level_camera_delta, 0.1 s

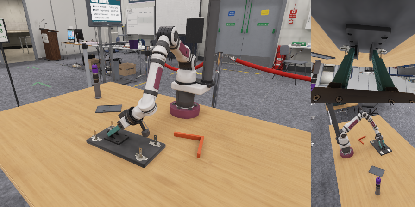R -183 430 736, -64 66 40, -53 0 -85, 37. Camera 1232, 0 38 93, 100 0 0

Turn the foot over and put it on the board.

R500501500500500500464
